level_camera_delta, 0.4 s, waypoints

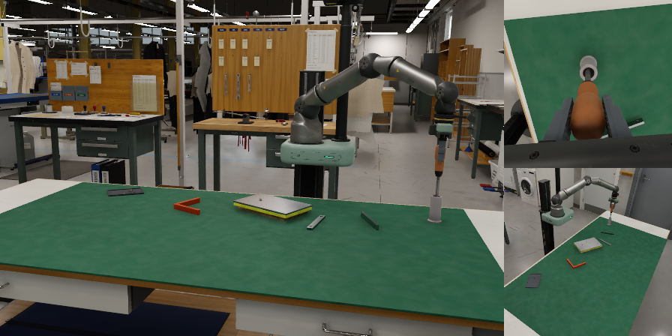R 664 296 1723, -2 100 1, -24 0 -97, 34. Base. Camera 532, 0 20 98, 100 -1 0

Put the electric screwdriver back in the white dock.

R498554500500500500466
